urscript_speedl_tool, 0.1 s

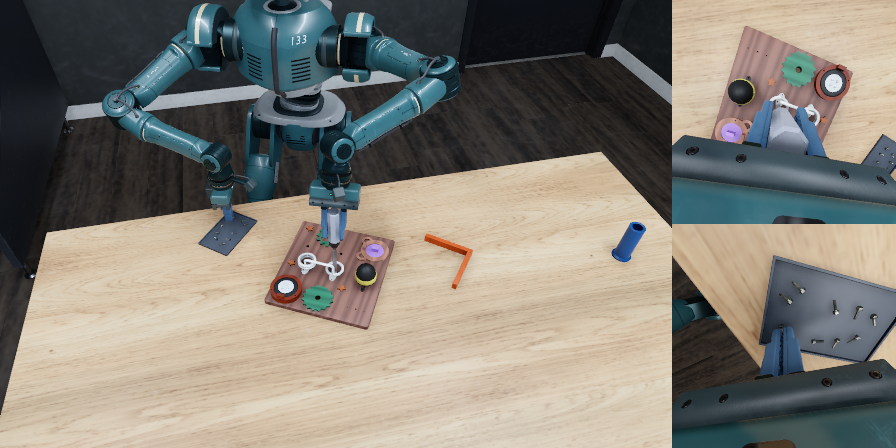R -312 1029 1042, 0 100 0, -2 0 -100, 2. L -12 875 828, -5 94 -34, -99 0 16, 28. Base. Camera 1044, 0 72 70, 100 1 0

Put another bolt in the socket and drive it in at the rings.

speedl(in_tool([0.000, 0.000, 0.000, 0.00, 0.00, 0.00]), a=5) # right
rq_move(255) # right
speedl(in_tool([0.000, 0.000, 0.000, 0.00, 0.00, 0.00]), a=5) # left
rq_move(254) # left
set_base([0.000, 0.000, 0.00])
